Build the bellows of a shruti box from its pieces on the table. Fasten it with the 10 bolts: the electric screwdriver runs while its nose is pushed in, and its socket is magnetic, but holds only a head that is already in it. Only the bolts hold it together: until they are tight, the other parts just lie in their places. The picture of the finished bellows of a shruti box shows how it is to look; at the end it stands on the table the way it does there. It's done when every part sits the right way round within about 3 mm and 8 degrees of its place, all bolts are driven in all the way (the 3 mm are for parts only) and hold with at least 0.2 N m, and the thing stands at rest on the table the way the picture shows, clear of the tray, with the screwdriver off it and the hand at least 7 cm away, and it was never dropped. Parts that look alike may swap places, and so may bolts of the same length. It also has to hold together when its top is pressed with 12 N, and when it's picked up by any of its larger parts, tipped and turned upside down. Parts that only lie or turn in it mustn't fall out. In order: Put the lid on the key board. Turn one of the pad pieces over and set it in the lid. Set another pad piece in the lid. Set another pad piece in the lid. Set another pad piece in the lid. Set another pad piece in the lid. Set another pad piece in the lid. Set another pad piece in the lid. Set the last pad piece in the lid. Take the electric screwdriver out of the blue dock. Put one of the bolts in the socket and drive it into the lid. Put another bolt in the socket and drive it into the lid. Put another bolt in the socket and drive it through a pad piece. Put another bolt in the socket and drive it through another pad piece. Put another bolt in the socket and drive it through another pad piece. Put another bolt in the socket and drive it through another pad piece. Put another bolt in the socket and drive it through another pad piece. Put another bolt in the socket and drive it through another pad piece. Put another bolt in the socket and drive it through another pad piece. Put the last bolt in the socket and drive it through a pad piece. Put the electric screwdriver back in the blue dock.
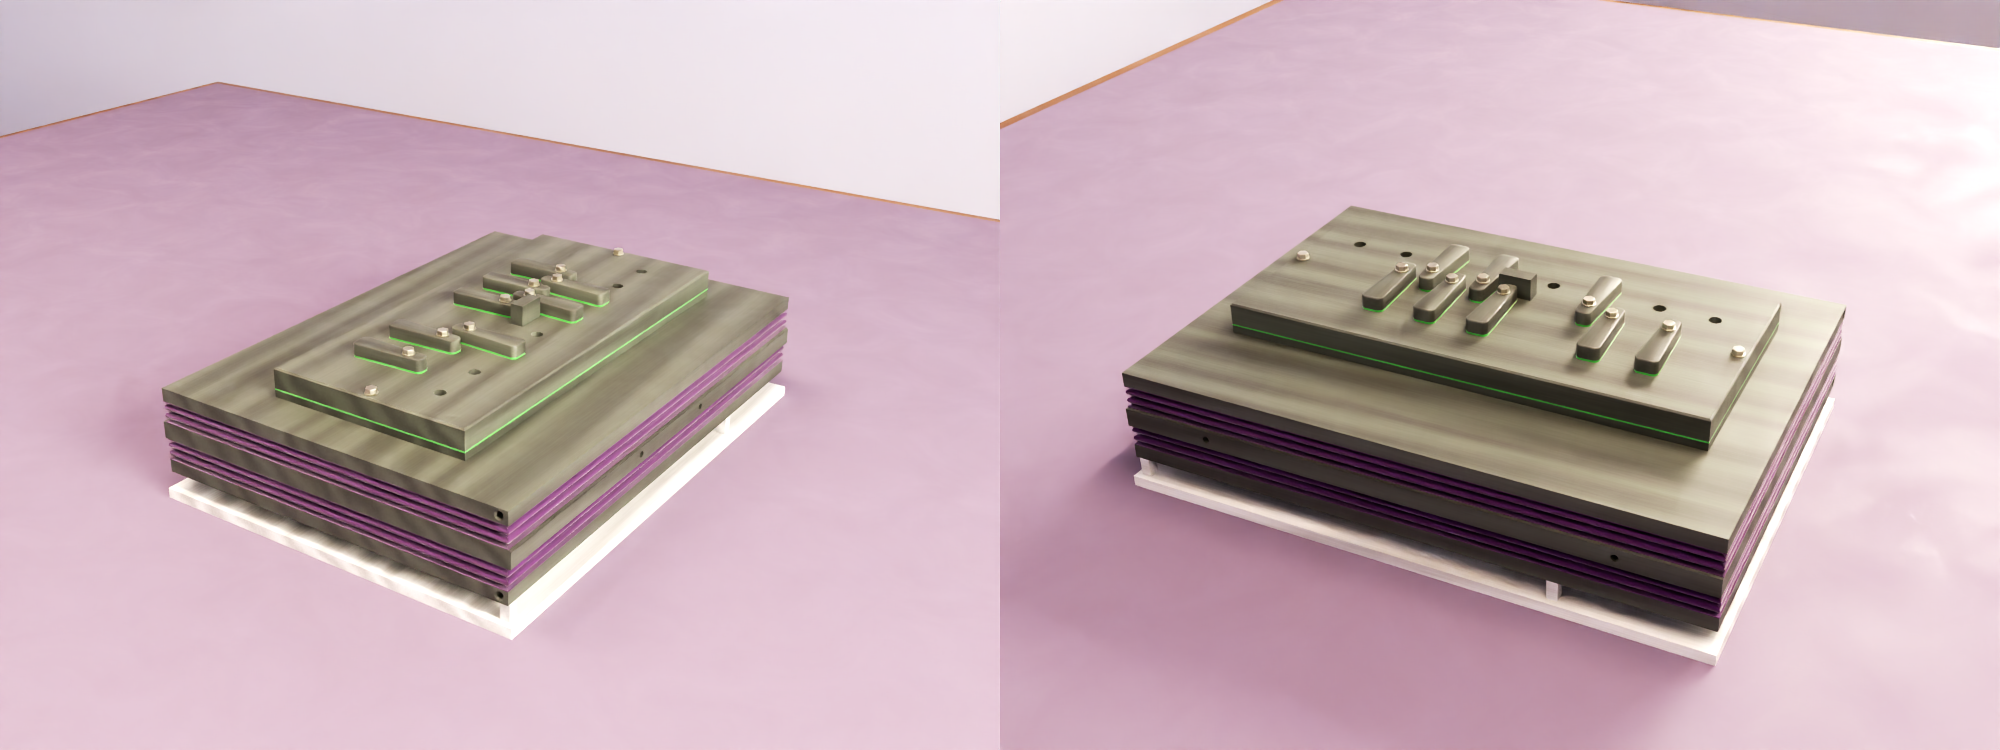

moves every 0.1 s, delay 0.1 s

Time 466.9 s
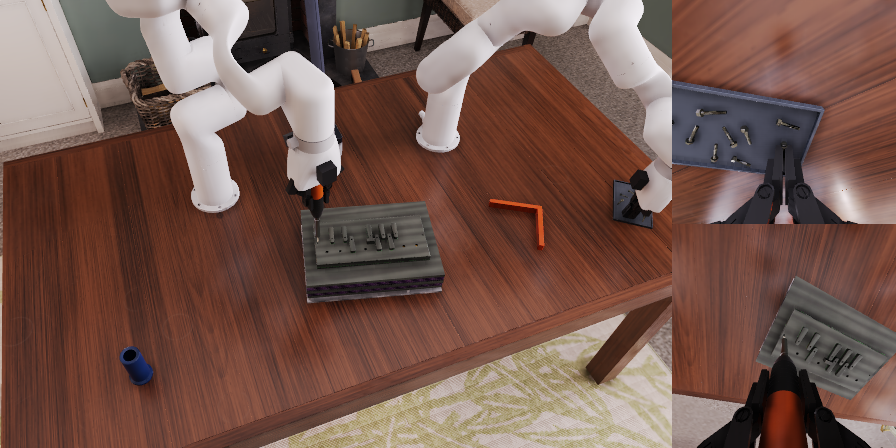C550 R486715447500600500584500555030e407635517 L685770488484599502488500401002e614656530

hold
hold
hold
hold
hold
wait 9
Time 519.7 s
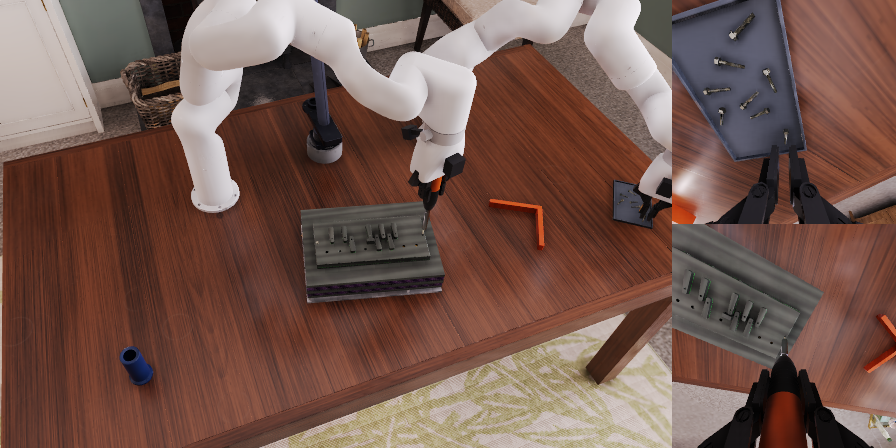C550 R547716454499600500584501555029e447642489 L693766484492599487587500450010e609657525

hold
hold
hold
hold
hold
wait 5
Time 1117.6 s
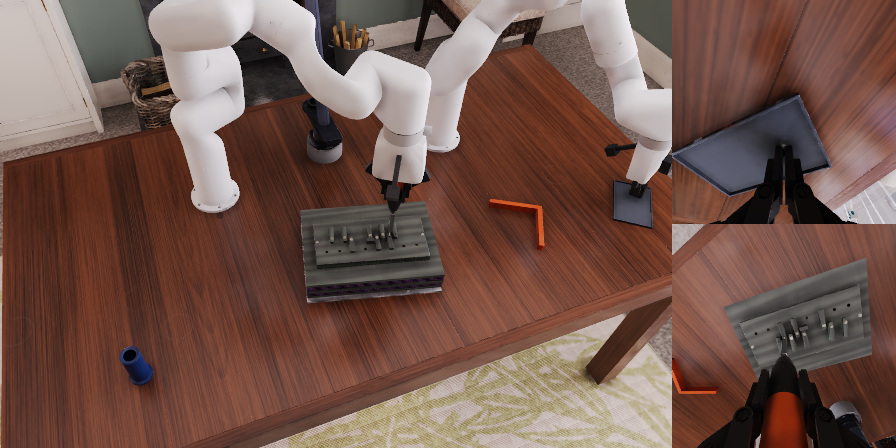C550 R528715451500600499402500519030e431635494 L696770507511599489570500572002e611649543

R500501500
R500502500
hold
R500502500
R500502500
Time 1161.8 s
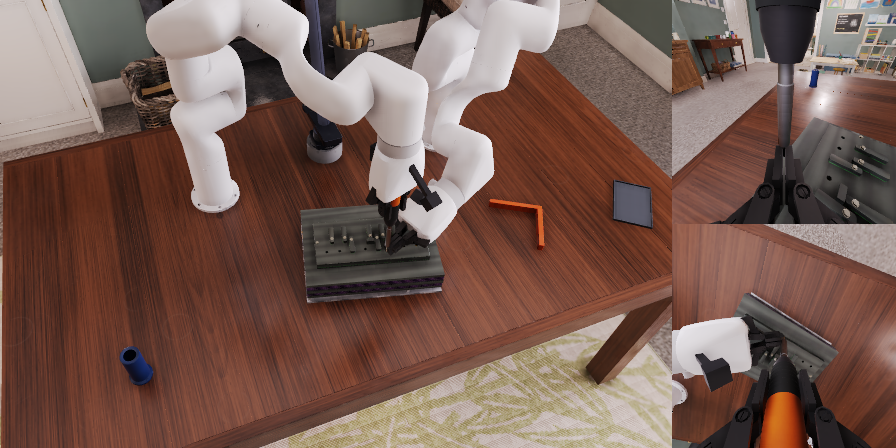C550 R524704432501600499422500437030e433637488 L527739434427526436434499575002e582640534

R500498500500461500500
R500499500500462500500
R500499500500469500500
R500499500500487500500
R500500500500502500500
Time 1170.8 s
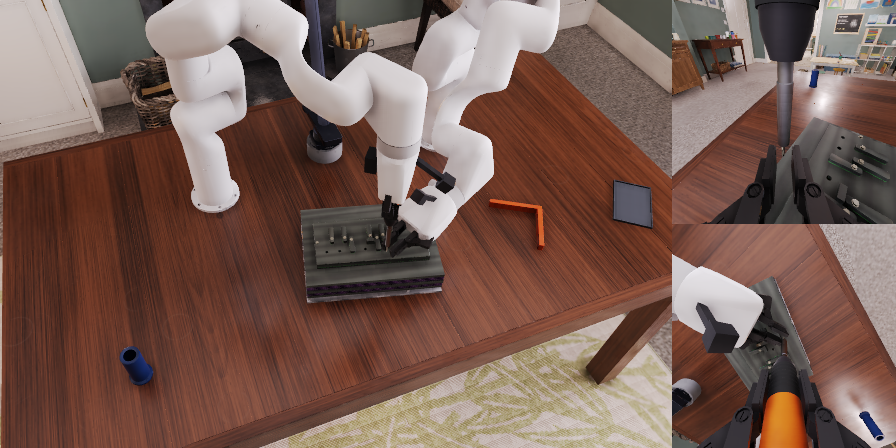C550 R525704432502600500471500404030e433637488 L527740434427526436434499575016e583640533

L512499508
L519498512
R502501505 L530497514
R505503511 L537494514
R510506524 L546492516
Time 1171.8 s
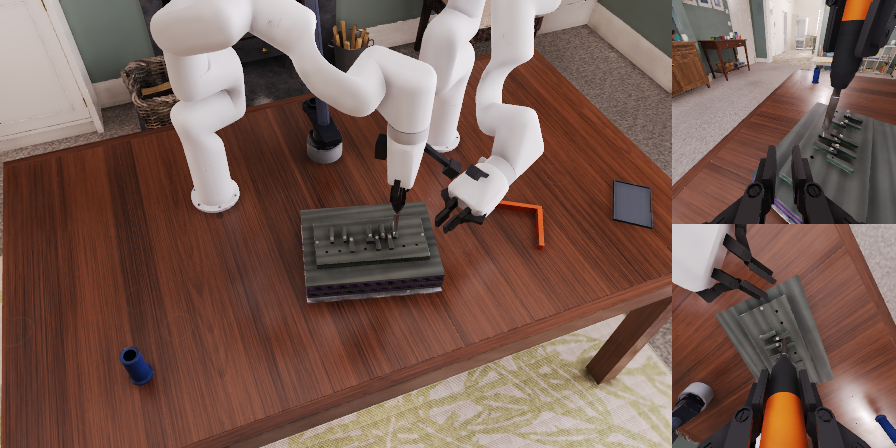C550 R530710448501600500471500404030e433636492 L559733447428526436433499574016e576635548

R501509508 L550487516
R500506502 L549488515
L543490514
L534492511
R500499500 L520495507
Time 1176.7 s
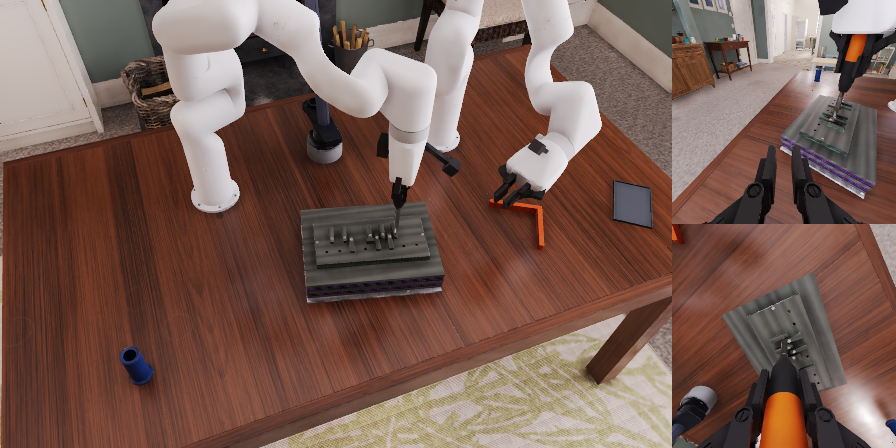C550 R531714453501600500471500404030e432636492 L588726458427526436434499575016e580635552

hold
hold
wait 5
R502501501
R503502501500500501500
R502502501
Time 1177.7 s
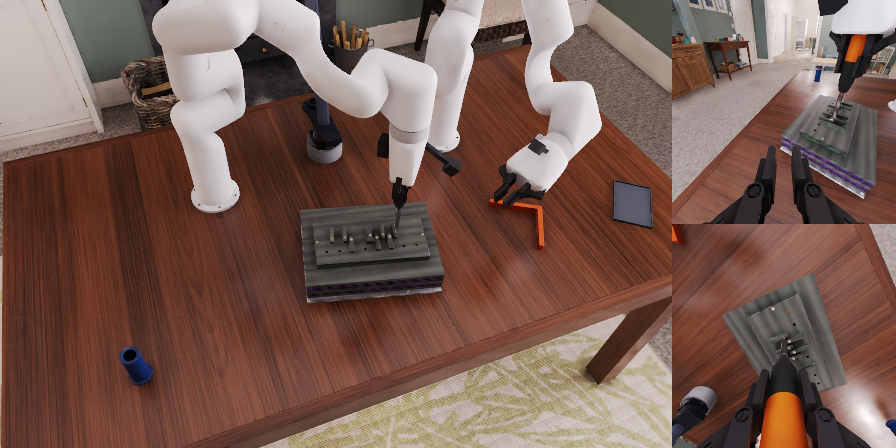C550 R532714453501600500471500404030e433636492 L588726458427526436434499575016e580635552

R500501500
R500501500
R500503500
hold
R500502500
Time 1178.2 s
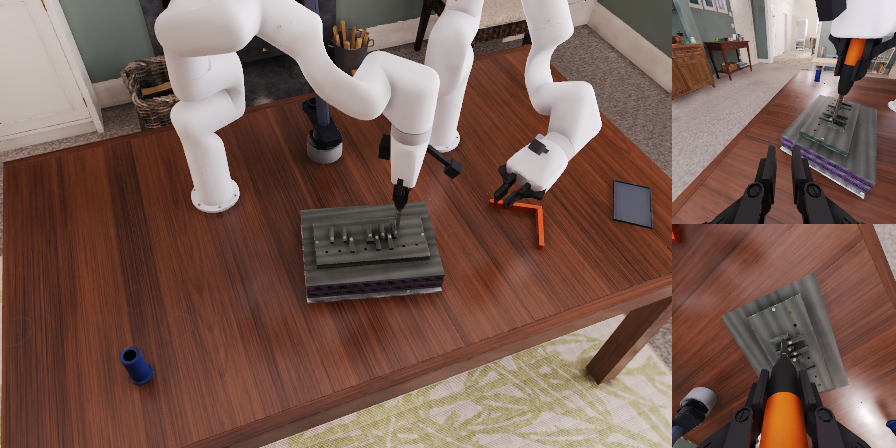C550 R532716453500600500471500404030e433636492 L588726458427526436434499575016e580635552

R500502500
R500503500
R500499500
hold
hold
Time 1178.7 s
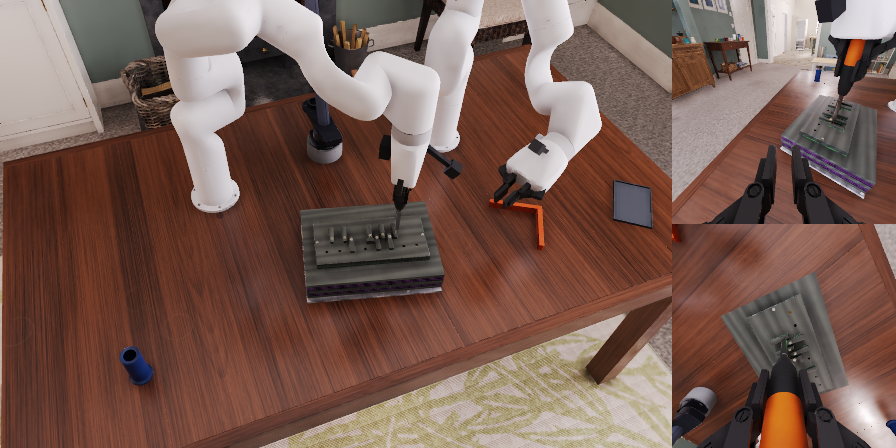C550 R532716453500600500471500404030e434636491 L588726458427526436434499575016e580635552

hold
hold
hold
R500500500
hold
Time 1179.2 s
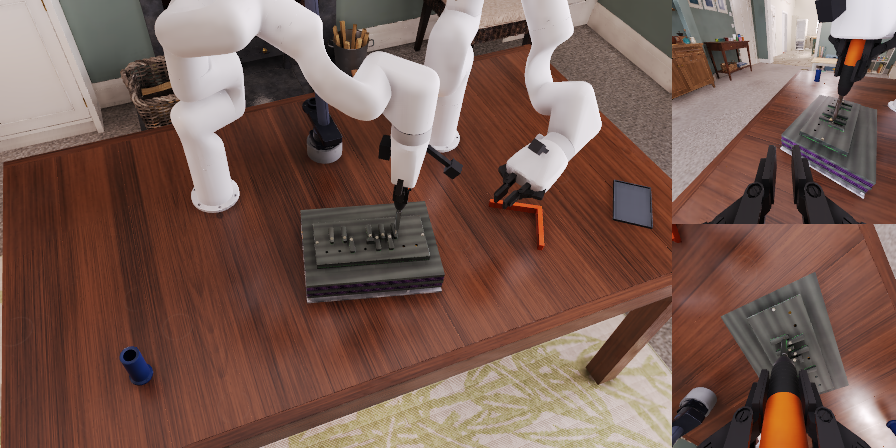C550 R532716453500600500471500404030e434636491 L588726458427526436434499575016e580635552

hold
hold
hold
hold
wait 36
R500498500
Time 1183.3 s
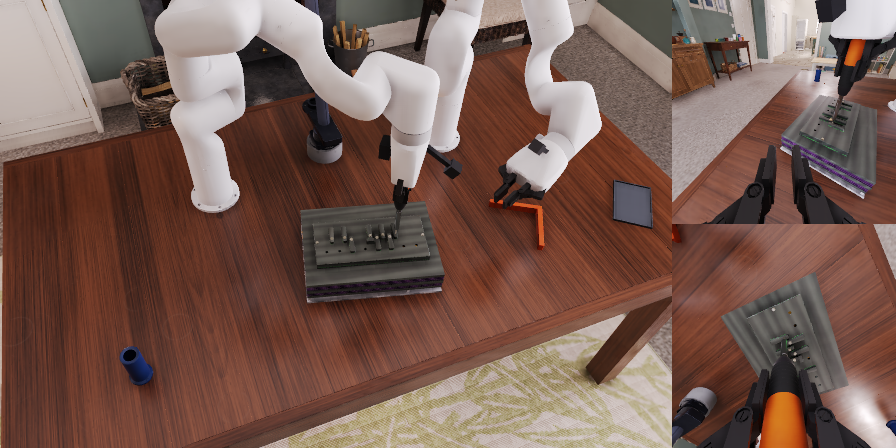C550 R532716453500600500471500404030e434636491 L588726458427526436434499575016e580635552

R499497500
R499497500499500500500
hold
hold
R500500501
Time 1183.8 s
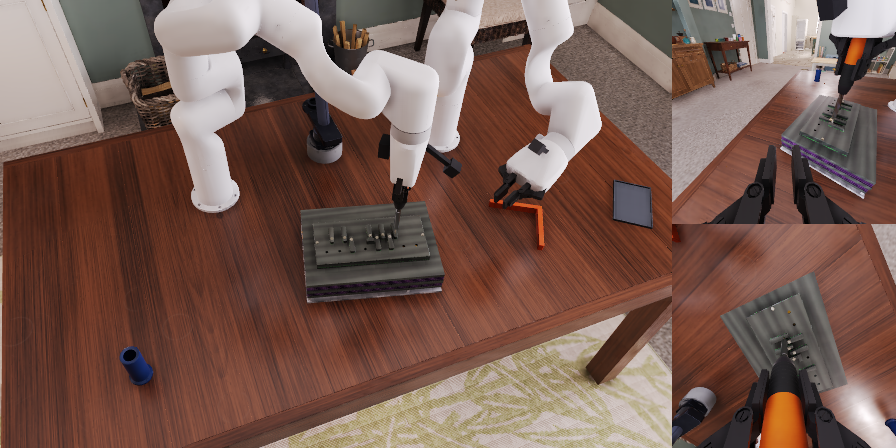C550 R532715453500600499471499404030e433636492 L588726458427526436434499575016e580635552

hold
R500501500
R500501500
R500502500
R500503500
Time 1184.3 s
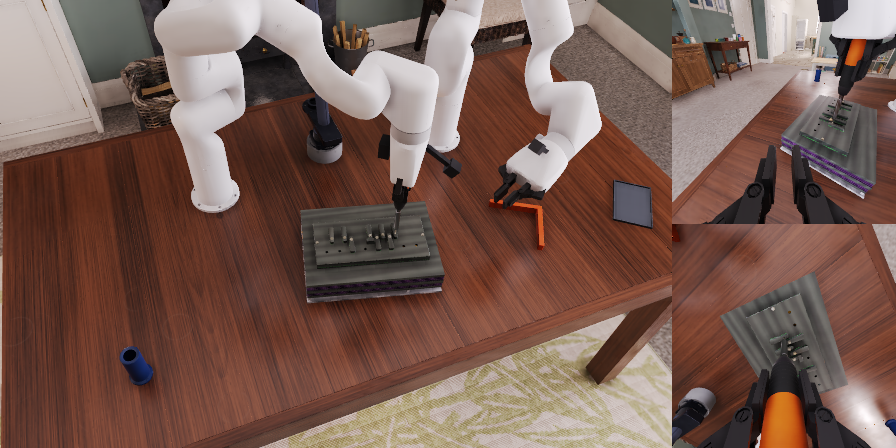C550 R532716454500600499471499404030e433636492 L588726458427526436434499575016e580635552

R500502500
R500503500
R500503500
R500503500
R500502500
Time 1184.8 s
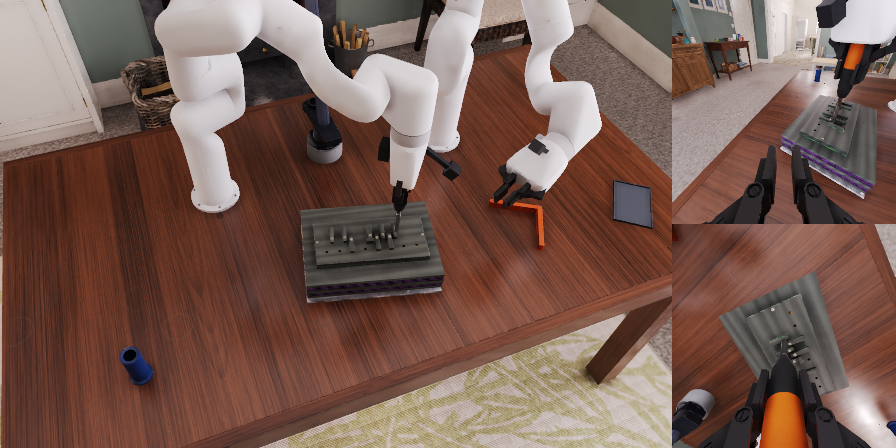C550 R532718454500600499471499404030e433636492 L588726458427526436434499575016e580635552

R500502500
hold
R500501500
R500500500
hold
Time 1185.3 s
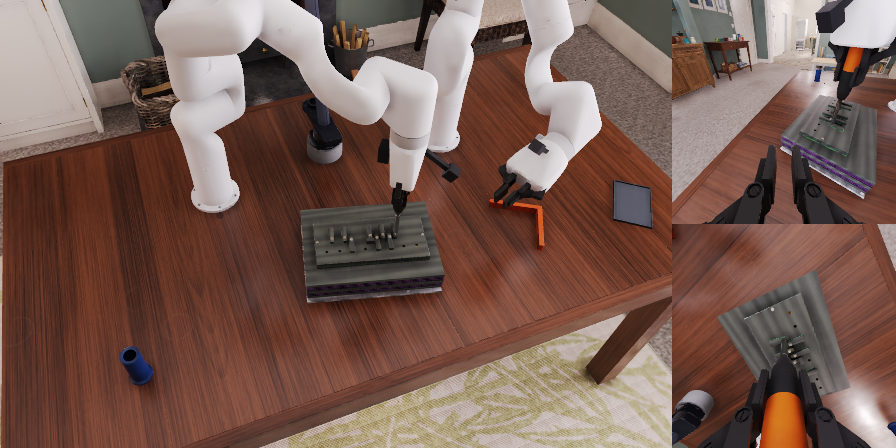C550 R532719454500600499471499404030e434636492 L588726458427526436434499575016e580635552

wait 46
R500498500
R500497500
R501496500
hold
R501499500
R500501500
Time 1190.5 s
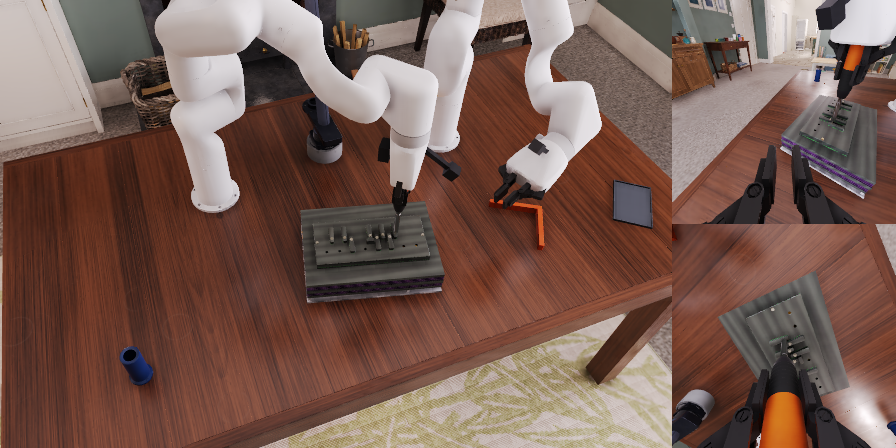C550 R532718454500600499471499404030e434636492 L588726458427526436434499575016e580635552

R500501500
R500501500
R500501500
R500501500
R500501500
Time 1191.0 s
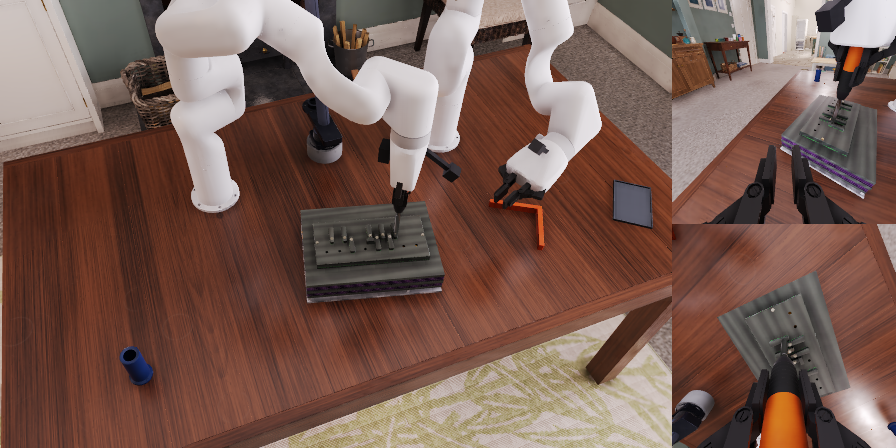C550 R532719454500600499471499404030e434636491 L588726458427526436434499575016e580635552

R500501500
R500502500
hold
R500499500
hold
hold
hold
hold
hold
R500500500
R500501500
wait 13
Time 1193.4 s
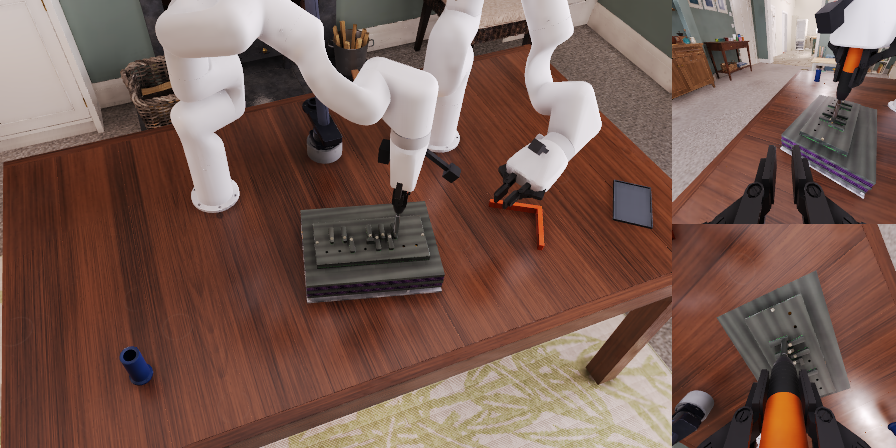C550 R532719454500600499471499404030e434636491 L588726458427526436434499575016e580635552

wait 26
R500502500
R499503501
R499504501
R498504501
R498504501
R497504501
R497505501
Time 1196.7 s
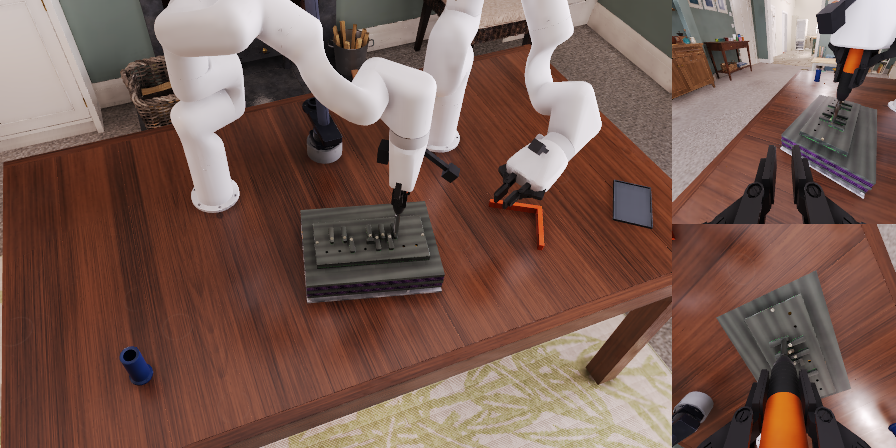C550 R532719454501600499471499404030e433636492 L588726458427526436434499575016e580635552

hold
hold
R498505501
hold
hold
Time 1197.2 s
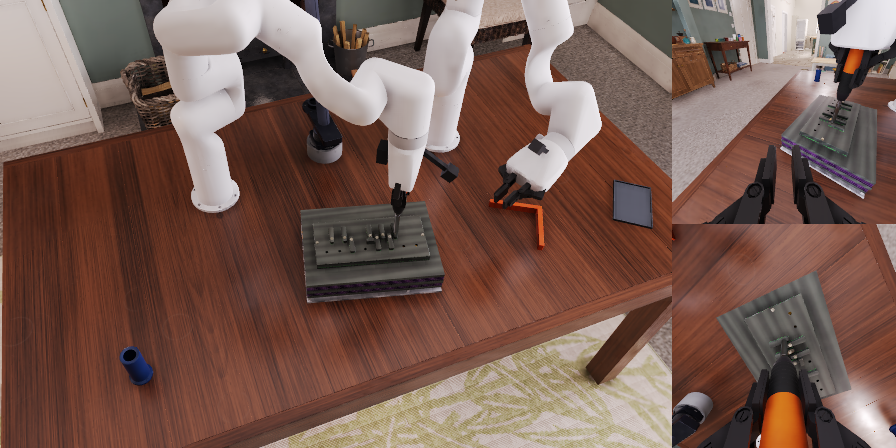C550 R531719454501600499471499404030e433636492 L588726458427526436434499575016e580635552

hold
R498505501
R498506501
hold
hold
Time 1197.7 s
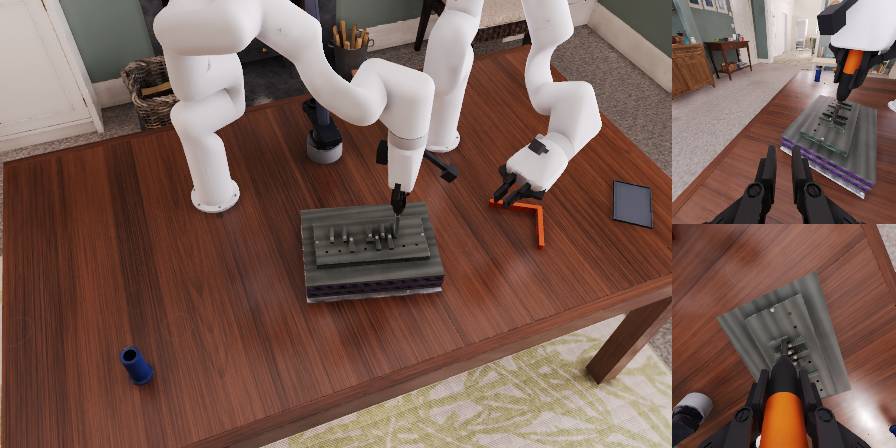C550 R531720454501600498471499404030e433636492 L588726458427526436434499575016e580635552

hold
hold
R498506501
hold
hold
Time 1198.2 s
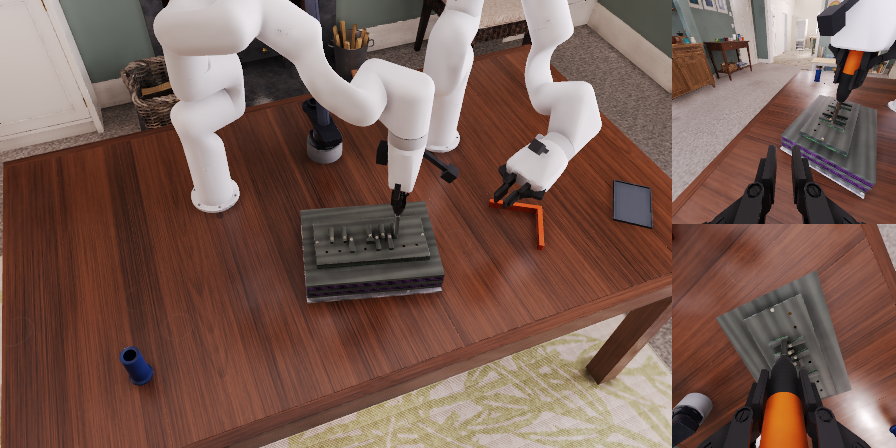C550 R531720454501600498471499404030e433636492 L588726458427526436434499575016e580635552

hold
hold
hold
hold
hold
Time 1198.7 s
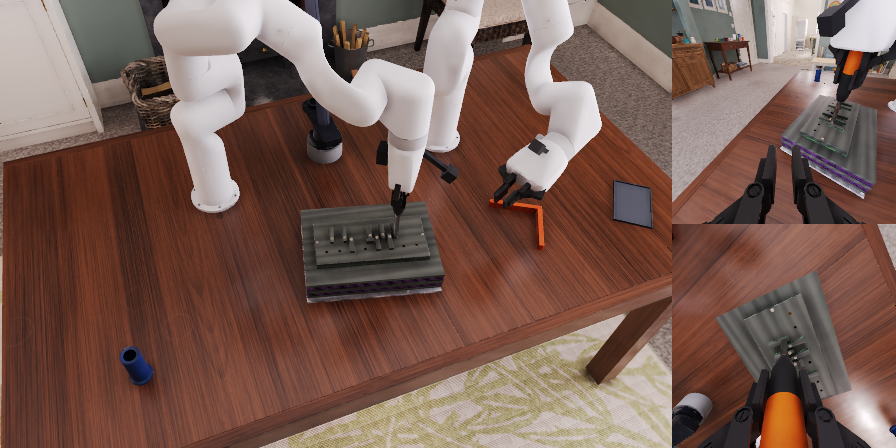C550 R531720454501600498471499404030e433636492 L588726458427526436434499575016e580635552

hold
hold
hold
hold
hold
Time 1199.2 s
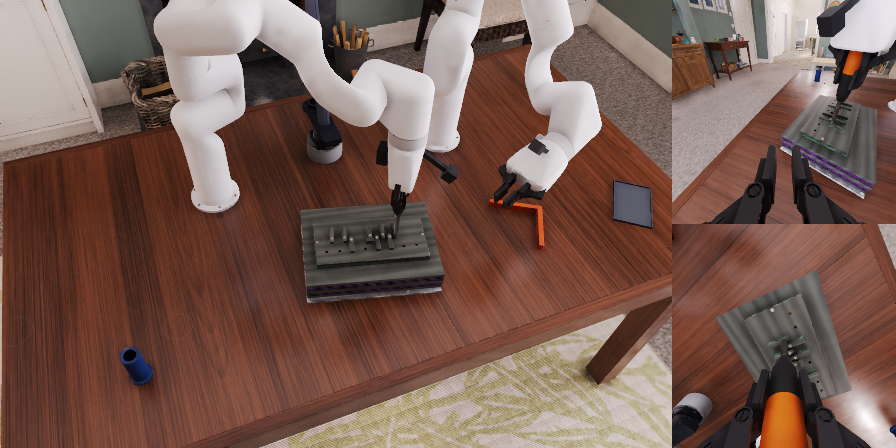C550 R531720454501600498471499404030e433636492 L588726458427526436434499575016e580635552

hold
hold
hold
hold
hold
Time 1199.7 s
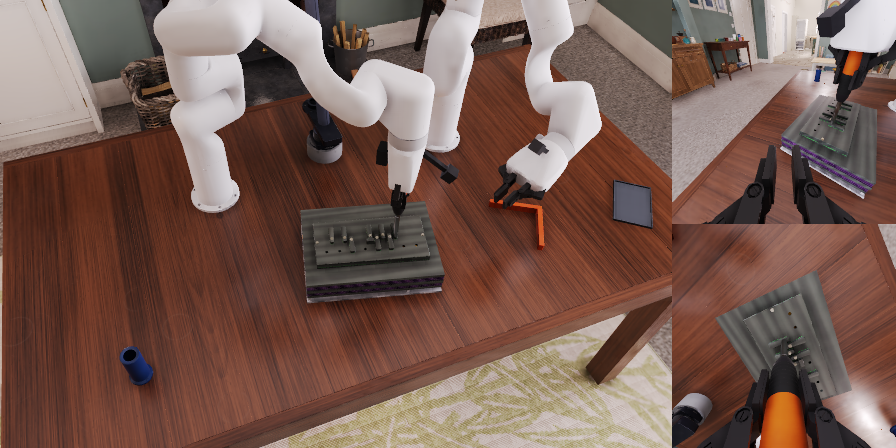C550 R531720454501600498471499404030e433636492 L588726458427526436434499575016e580635552

hold
hold
hold
hold
hold
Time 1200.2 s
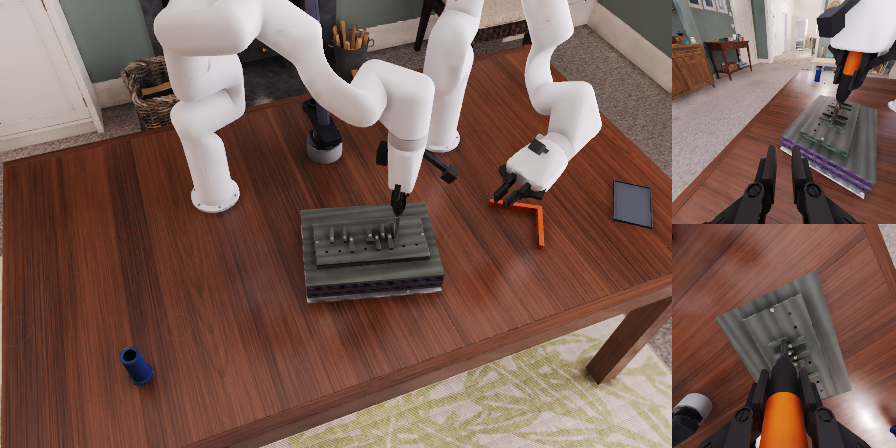C550 R531720454501600498471499404030e433636492 L588726458427526436434499575016e580635552

hold
hold
hold
hold
hold
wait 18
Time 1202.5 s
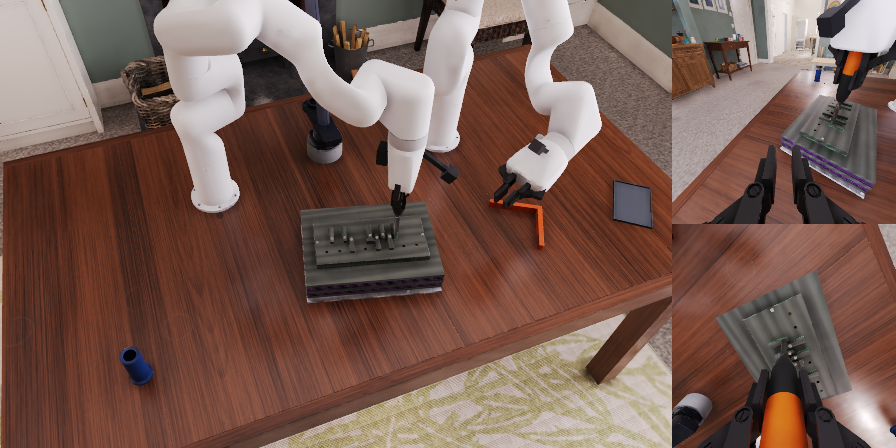C550 R531720454501600498471499404030e433636492 L588726458427526436434499575016e580635552

hold
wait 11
R498505501
hold
hold
R498505501
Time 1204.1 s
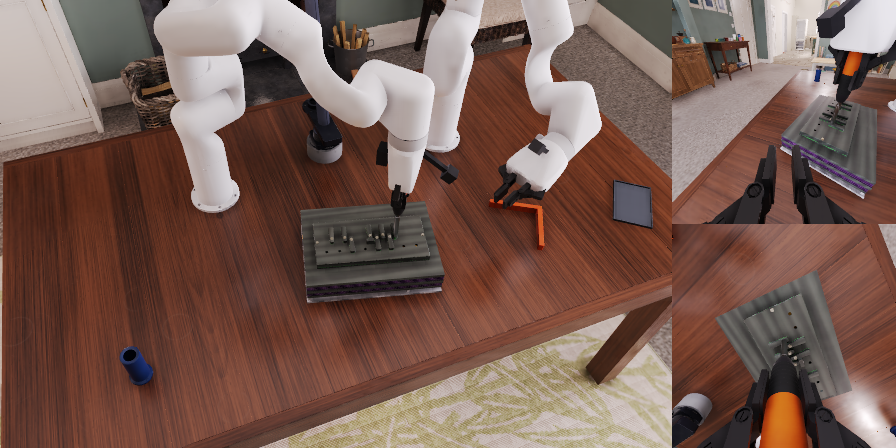C550 R531720454501600498471499404030e433636492 L588726458427526436434499575016e580635552

R498506501
hold
hold
hold
hold
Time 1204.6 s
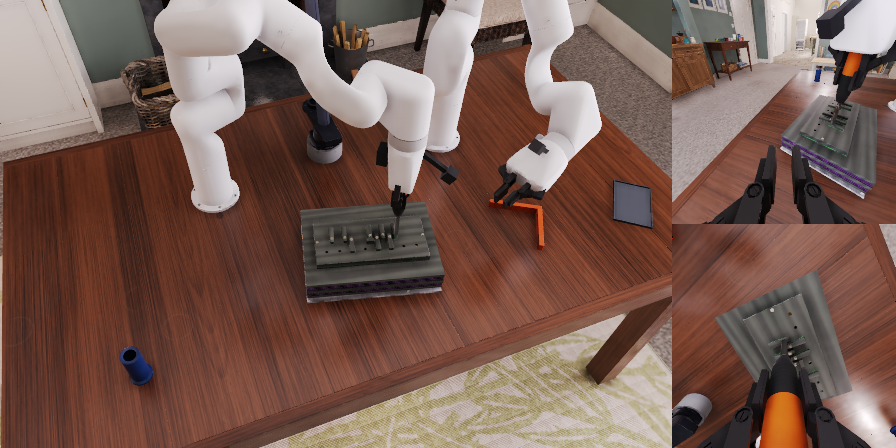C550 R531721454501600498471499404030e433636492 L588726458427526436434499575016e580635552

hold
R498506501
hold
hold
hold
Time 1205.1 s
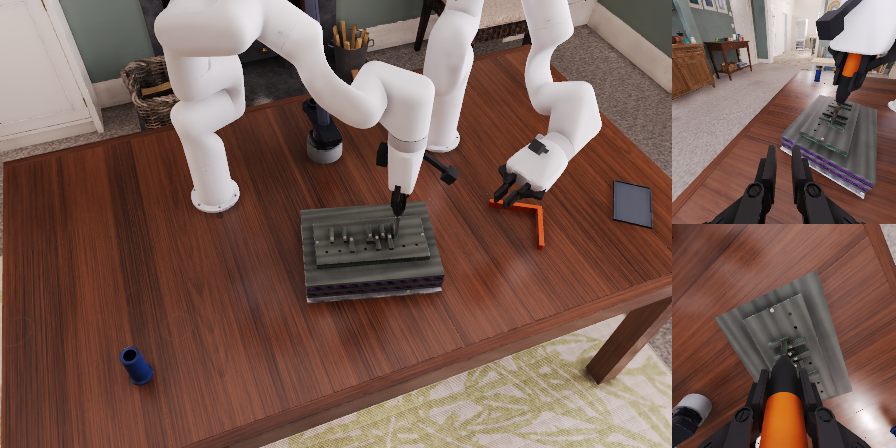C550 R531721454501600499471499404030e433636492 L588726458427526436434499575016e580635552

hold
hold
hold
hold
R497506502
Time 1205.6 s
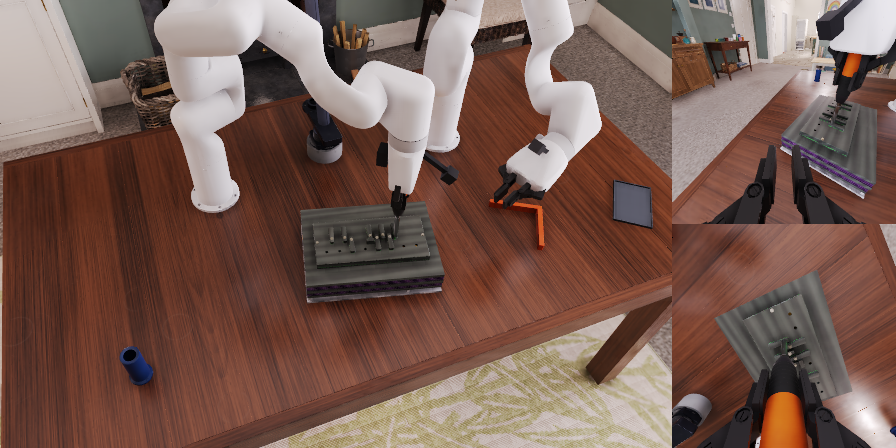C550 R531721454501600498471499404030e433636492 L588726458427526436434499575016e580635552

hold
hold
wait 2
R498506501
hold
hold
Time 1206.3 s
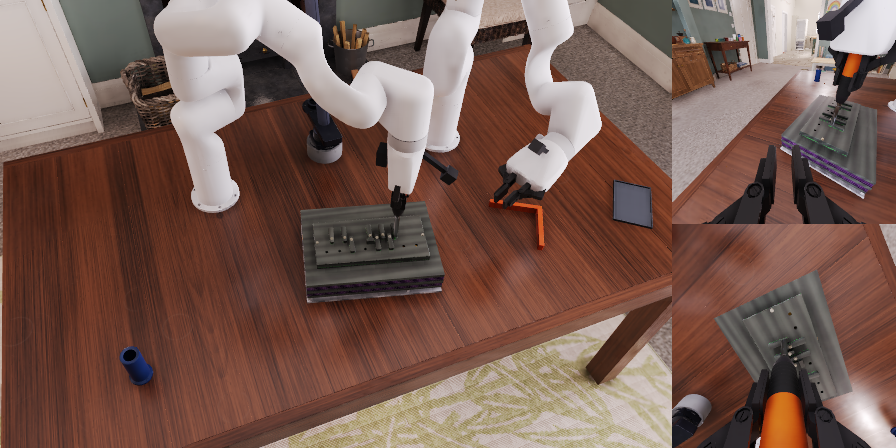C550 R531721454501600498471499404030e433636492 L588726458427526436434499575016e580635552

hold
hold
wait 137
R498504501
R499502501
R500498500
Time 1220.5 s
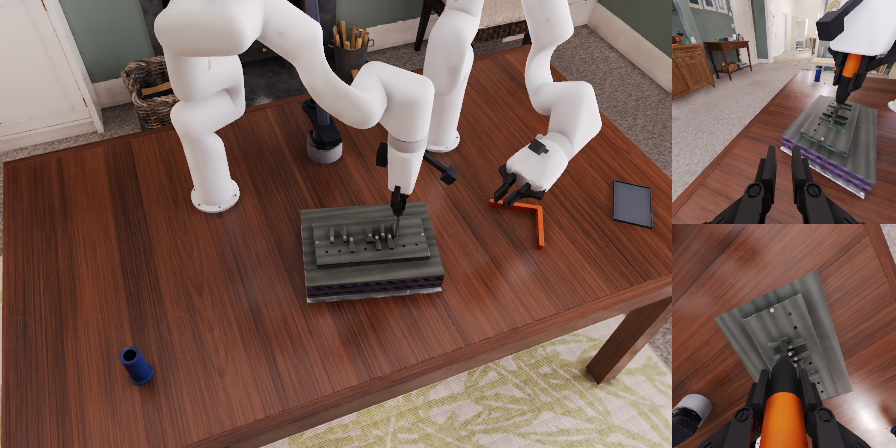C550 R531721454501600498471499404030e433636492 L588726458427526436434499575016e580635552

R499493499
R495488497
R485481491500498501500
R474478484500497500500
R463483477500496500500
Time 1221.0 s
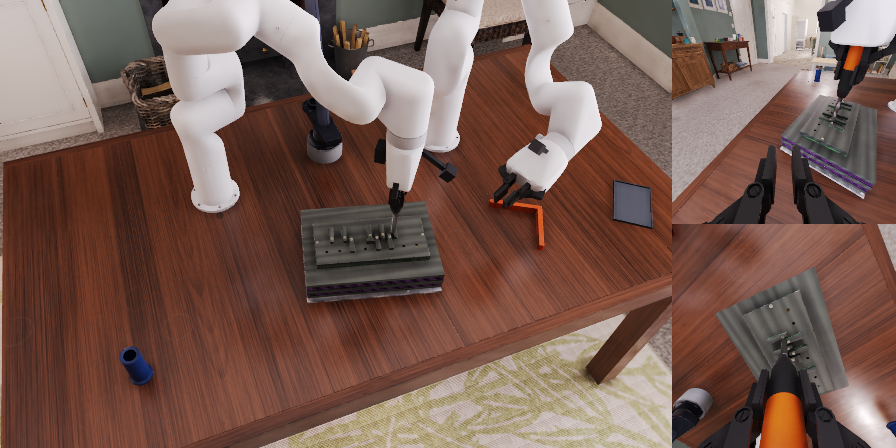C550 R530718453500600499471499404030e432636493 L588726458427526436434499575016e580635552

R455488473500496500500
R453491472500495500500
R451492472501495500500
R450493472501495501500
R449493470500495501500
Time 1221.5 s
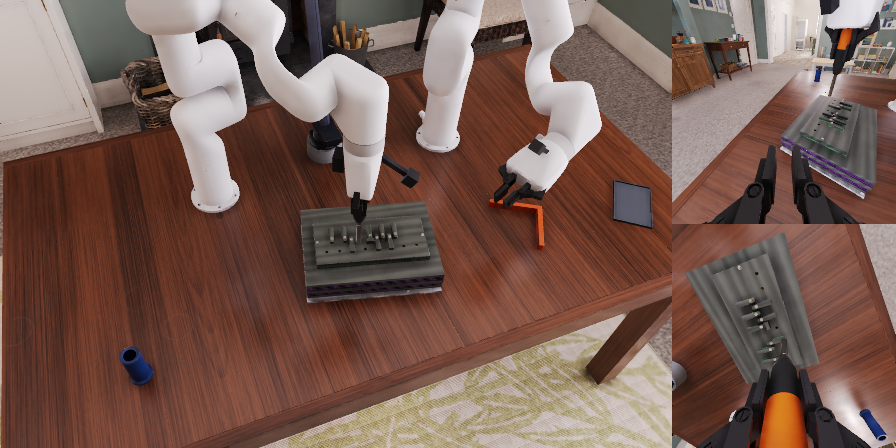C550 R507711439500600499480499402030e421634502 L588726458427526436434499575016e580635552

R450493471500495501500
R452495473500495500500
R452497473500495500500
R450497472500496500500
R451496473500496501500
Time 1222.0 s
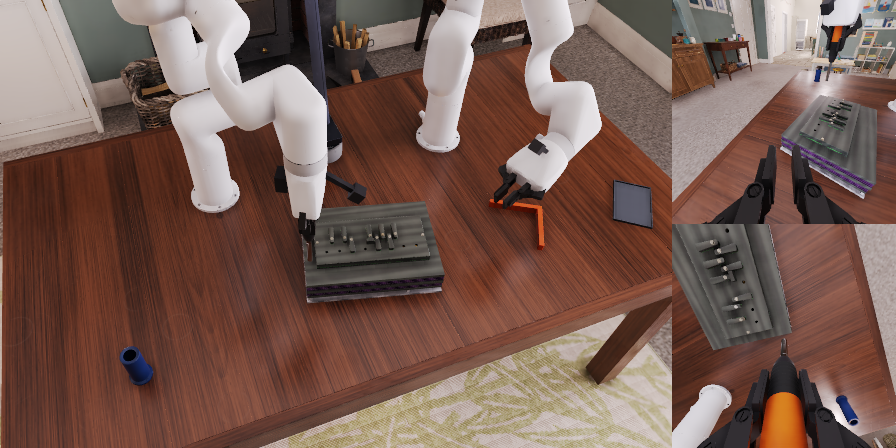C550 R484709426500600500489500401030e415634507 L588726458427526436434499575016e580635552

R451494473500495501500
R452495473500495501500
R453498473500495500500
R455500473500495500500
R454500472500495500500
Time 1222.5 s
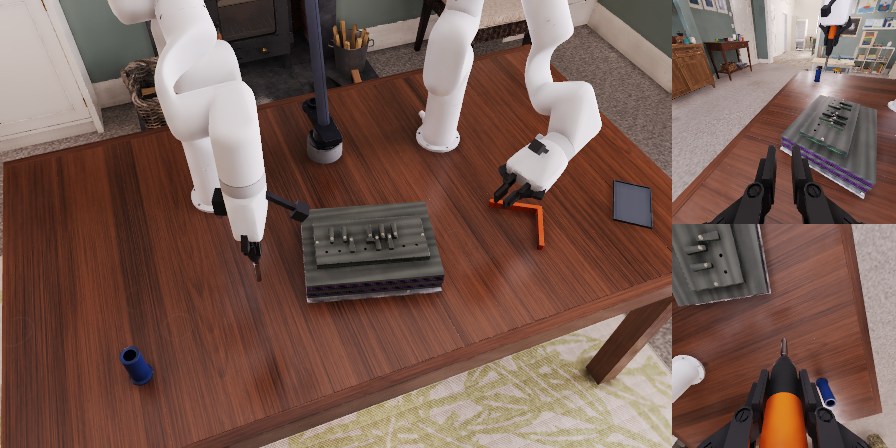C550 R456707410500600500498500400030e413634507 L588726458427526436434499575016e580635552

R454500473500495501500
R452500473500495501500
R452499473500495500500
R453499473500495500500
R455499473500496500500
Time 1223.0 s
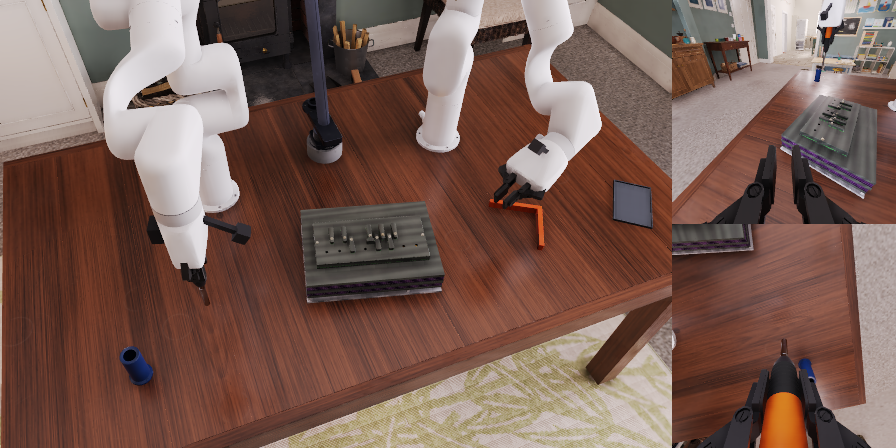C550 R432707395499600500508501400030e414633499 L588726458427526436434499575016e580635552

R456502473500495500500
R454505473500495500500
R452508473500495500500
R458515476500496500500
R468522481499497500500
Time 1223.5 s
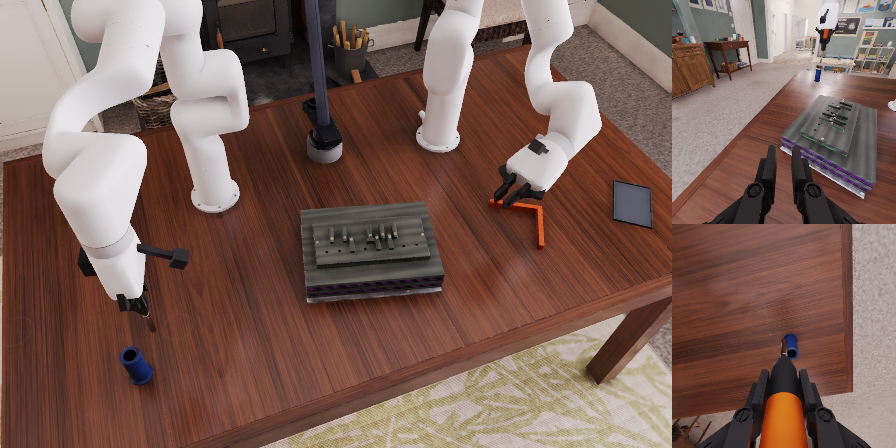C550 R408709380500600501516501401030e416635486 L588726458427526436434499575016e580635552

R481529489499498501500
R488533495
R497536499
R500537500
R501534501
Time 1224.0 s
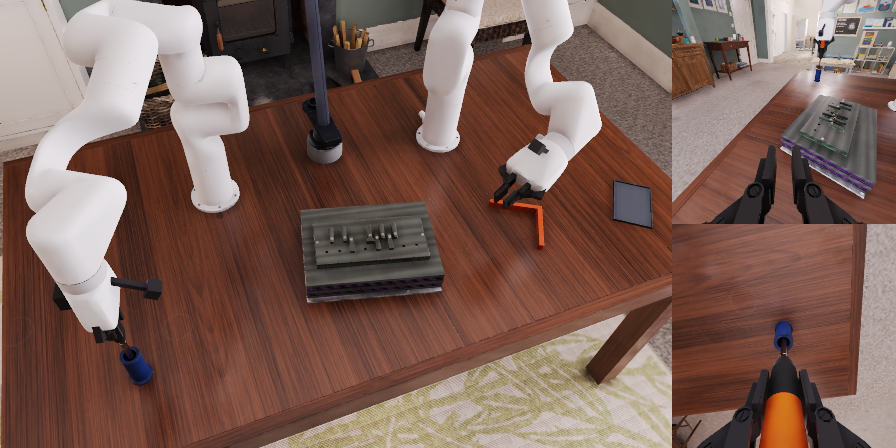C550 R398724375499600501520501402030e416638477 L588726458427526436434499575016e580635552

R501527500
R499518499
R499510500
R499503500
hold
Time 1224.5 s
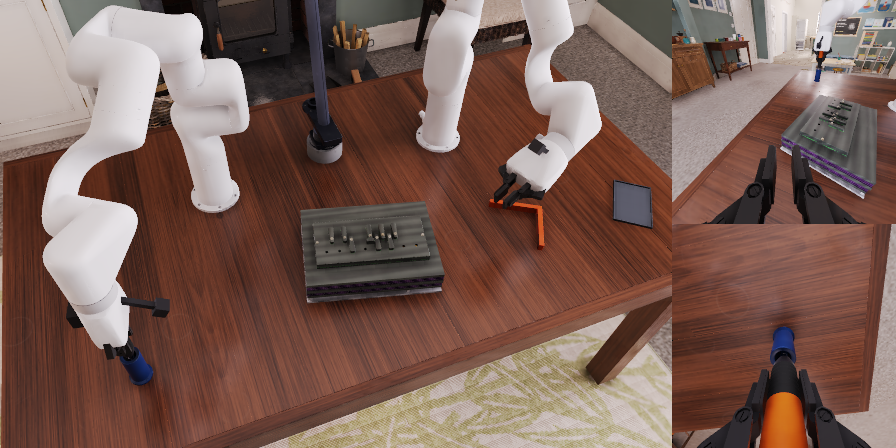C550 R398737375499600500520501402030e417639473 L588726458427526436434499575016e580635552

hold
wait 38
R499499500
R498499500
R497500500
R498502500
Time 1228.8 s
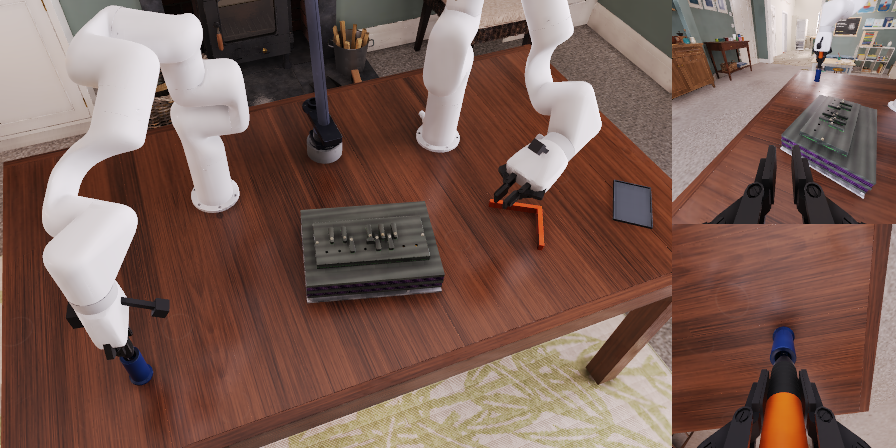C550 R397738375499600500520501402030e417639473 L588726458427526436434499575016e580635552

R499504501
R500505501
R500505500
R501504500
R501504500
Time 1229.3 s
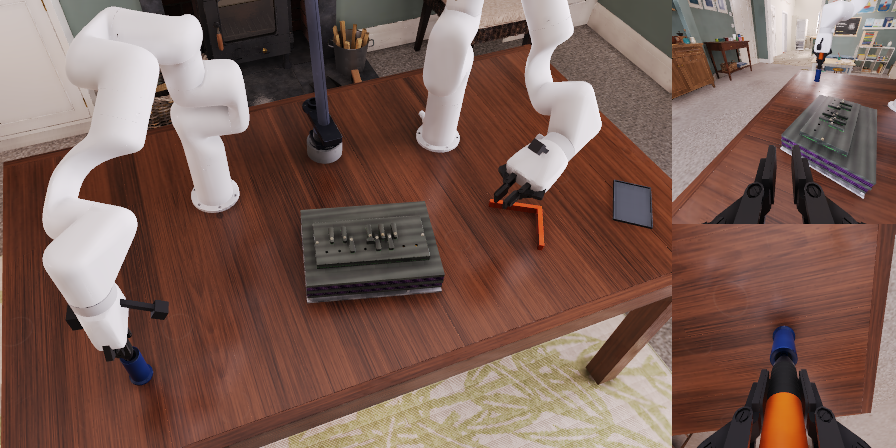C550 R397740375499600500520500402030e417640472 L588726458427526436434499575016e580635552

R500504500
R500505500
R499505500
R499504500
R500499500500500500500
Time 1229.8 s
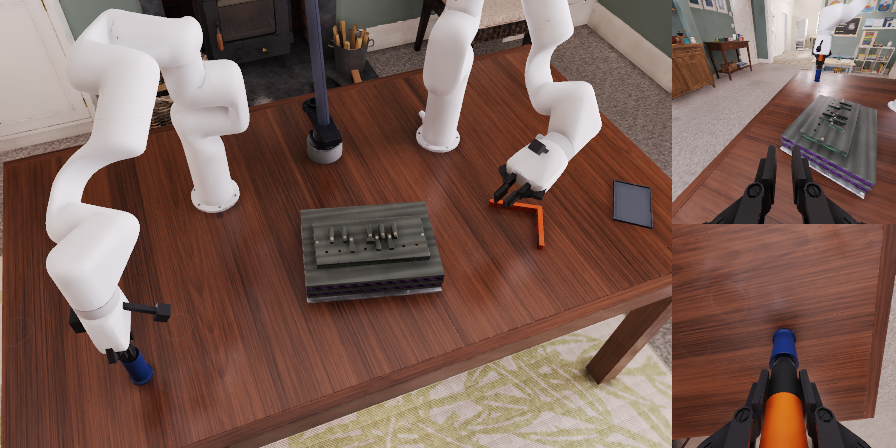C550 R397742375499600501520501402030e417640471 L588726458427526436434499575016e580635552

hold
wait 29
R500500500500500500524
hold
hold
hold
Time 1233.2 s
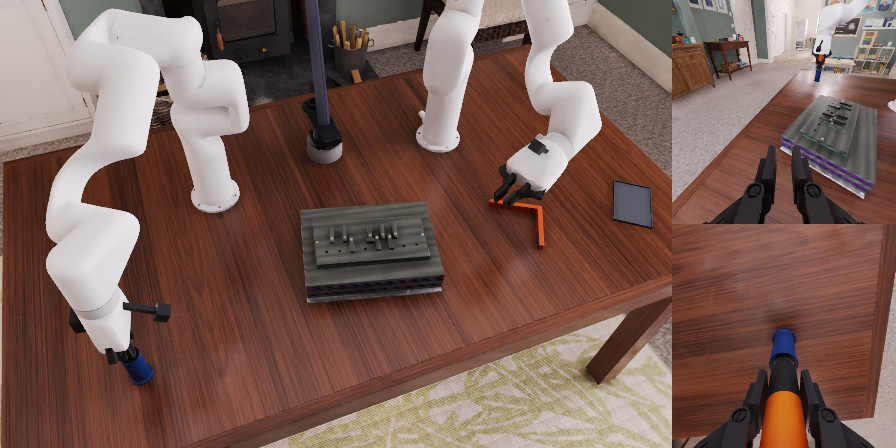C550 R397742375499600501520501402038e417640471 L588726458427526436434499575016e580635552

hold
hold
R500498500
R500491500
R500480499
